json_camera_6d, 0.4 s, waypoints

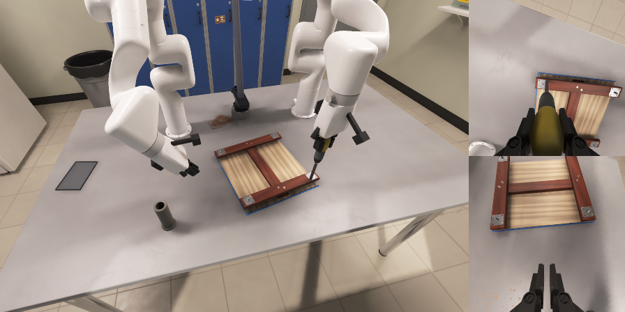R -144 42 712, 53 47 71, 31 67 -67, 8. L 277 -44 661, 1 71 71, -86 36 -35, 34. Camera 658, -2 -71 -71
{"right": {"position": [-0.144, 0.042, 0.712], "rotation": [0.793, -0.571, -0.213, 0.305, 0.674, -0.672], "gripper": 0.008}, "left": {"position": [0.277, -0.044, 0.661], "rotation": [0.506, 0.606, -0.613, -0.862, 0.364, -0.353], "gripper": 0.034}}

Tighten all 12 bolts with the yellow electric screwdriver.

{"right": {"position": [-0.144, 0.042, 0.712], "rotation": [0.793, -0.571, -0.213, 0.305, 0.674, -0.672], "gripper": 0.009}, "left": {"position": [0.277, -0.040, 0.665], "rotation": [0.509, 0.611, -0.606, -0.861, 0.365, -0.355], "gripper": 0.000}}
